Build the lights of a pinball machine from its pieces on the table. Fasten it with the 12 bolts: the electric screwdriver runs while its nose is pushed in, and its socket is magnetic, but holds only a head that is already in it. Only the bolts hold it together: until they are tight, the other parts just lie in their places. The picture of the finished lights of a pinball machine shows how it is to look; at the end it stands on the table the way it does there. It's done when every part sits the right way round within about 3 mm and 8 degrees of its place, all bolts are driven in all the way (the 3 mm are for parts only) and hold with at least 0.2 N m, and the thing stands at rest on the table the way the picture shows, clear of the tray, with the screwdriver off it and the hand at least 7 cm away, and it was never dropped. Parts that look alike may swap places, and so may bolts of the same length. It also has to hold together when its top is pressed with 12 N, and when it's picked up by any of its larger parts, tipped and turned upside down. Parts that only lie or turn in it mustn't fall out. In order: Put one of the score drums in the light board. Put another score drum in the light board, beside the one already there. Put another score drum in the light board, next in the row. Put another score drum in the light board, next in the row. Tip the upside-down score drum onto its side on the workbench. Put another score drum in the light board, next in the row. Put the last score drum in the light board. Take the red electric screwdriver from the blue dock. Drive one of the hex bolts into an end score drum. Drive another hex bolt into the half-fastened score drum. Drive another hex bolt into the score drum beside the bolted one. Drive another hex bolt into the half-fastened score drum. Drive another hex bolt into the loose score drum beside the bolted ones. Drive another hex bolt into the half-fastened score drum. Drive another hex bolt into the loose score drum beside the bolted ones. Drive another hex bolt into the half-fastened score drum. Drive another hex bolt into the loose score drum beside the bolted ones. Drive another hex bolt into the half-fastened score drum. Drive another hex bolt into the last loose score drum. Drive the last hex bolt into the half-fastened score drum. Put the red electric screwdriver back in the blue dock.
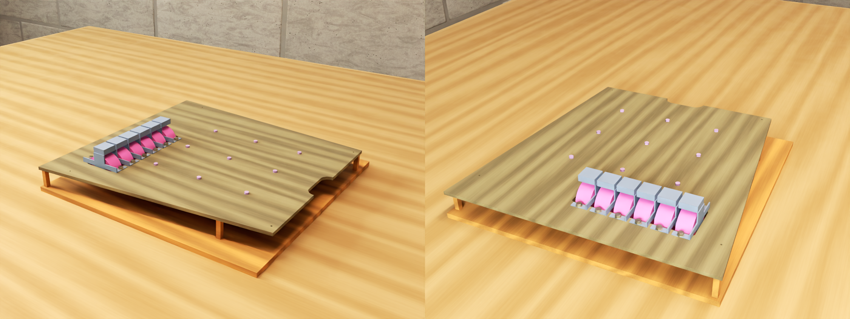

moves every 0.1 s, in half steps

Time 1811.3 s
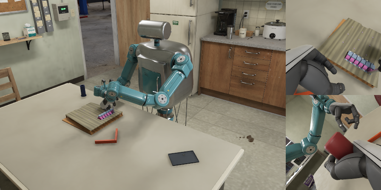C525 R457684635600499492492505400000t534565602i520540566m506539565e453694720 L445681591528568568585450515014t515474624i515432625m507456574e519662570

hold
hold
Ri501509492
Rm499508492
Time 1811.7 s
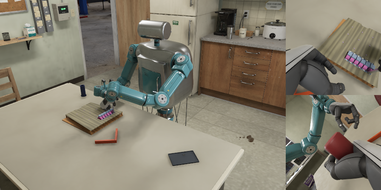C525 R457684635600499493493505400000t534565602i520539565m506539564e453694720 L445681591528568568585450515014t515474624i515432625m507456574e519662570

hold
hold
hold
Ri502509493
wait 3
Rm501508493
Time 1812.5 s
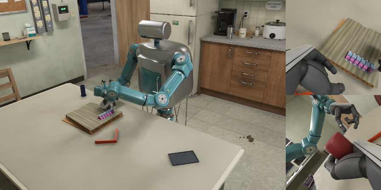C525 R457684635600499492492505400000t534565602i520539566m505539565e453694720 L445681591528568568585450515014t515474624i515432625m507456574e519662570

Ri501509492
hold
hold
hold
hold
Rm500508492
hold
hold
Rm499507492
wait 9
Rm500507492
hold
hold
Rm501507492
hold
hold
hold
hold
hold
hold
Rm500507492
hold
hold
Rm499507492
Ri501508491
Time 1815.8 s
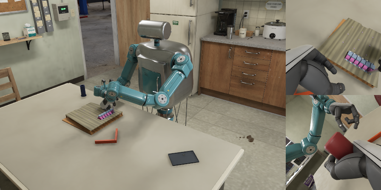C525 R457684635600499492492505400000t534565602i520540566m506539565e453694720 L445681591528568568585450515014t515474624i515432625m507456574e519662570

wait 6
Ri501509492
Rm500508492
hold
hold
hold
Rm501508492
hold
hold
hold
hold
hold
Rm500508492
hold
hold
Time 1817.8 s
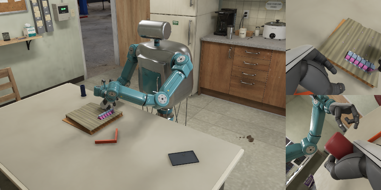C525 R457684635600499492492505400000t534565602i520539565m506539565e453694720 L445681591528568568585450515014t515474624i515432625m507456574e519662570

R500500500
R500490500
R500468500m499508492
R502438500i501509493
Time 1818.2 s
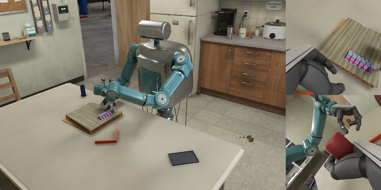C525 R457680634600498492493505400000t534565602i520539565m505539564e453694720 L445682591528568568585450515014t515474624i515432625m507456574e519662570

R489432508500508498500
R465444520500520500500
R452462528498528500500
R452476528498528500500
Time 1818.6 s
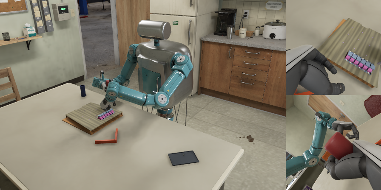C525 R450669638597498477478505403000t534565602i520539566m505539565e451692726 L445681591528568568585450515014t515474624i515432625m507456574e519662570

R467488520500520500500m501508492
R485496509500510502500
hold
hold
hold
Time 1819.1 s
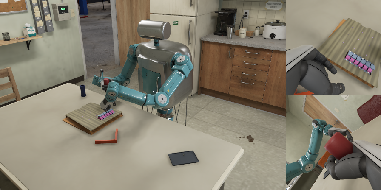C525 R447668640596498471471505404000t534565602i520539566m506539565e452692730 L445682591528568568585450515014t515474624i515432625m507456574e519662570

hold
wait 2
B500504503
B499514510
B498528519
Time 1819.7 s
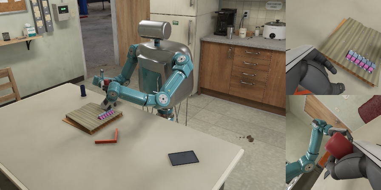C525 R449668638596498472472505404000t534565602i520539566m506539565e453692727 L447682588528568568585450516014t515474624i515432625m507456574e522662568

B498541527
B497550534
B496556539
B495560541
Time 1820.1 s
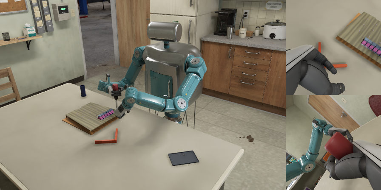C525 R469668614598498482482505402000t534565602i520539566m506539565e464692703 L472682565521568571583450524014t515474624i515432625m507456574e548662553

B495560541
Ri502509492 B496556538
B497548533
B497538527
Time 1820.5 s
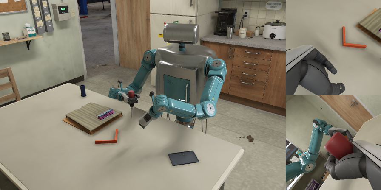C525 R495668588600498494494505400000t534565602i521539566m506539565e480692677 L504682540512568573580450534014t515474624i515432625m507456574e581662538

B498527519
Ri501509492m499508493 B499514510
B501507505
B503512509
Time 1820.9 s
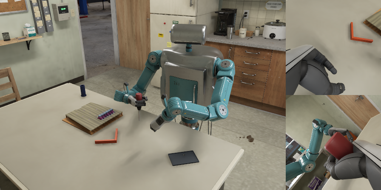C525 R504668581600498498498505400000t534565602i520539566m505539565e486692669 L515682533509568573578450537014t515474624i515432625m507456574e592662533

B506526519
B508540528
B510550535
B511556540
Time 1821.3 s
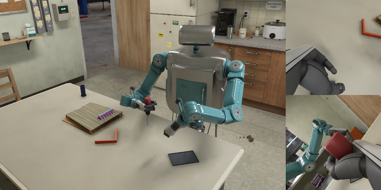C525 R521668564600498506506505400000t534565602i520539566m505540565e495692650 L535682517503568573575450543014t515474624i515432625m507456574e612662523

Rm501508492 B511559542
R502498500 B511559541
Ri501509492 B511555538
B510547534
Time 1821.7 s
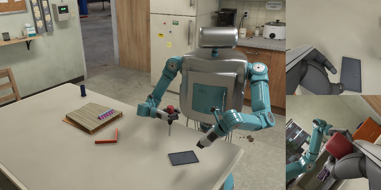C525 R551668539598498518518505402000t534565602i520539566m506540565e514692621 L571682494494568573569450552014t515474624i515432625m507456574e646662510

B507537527
B505525518
B502512509
hold
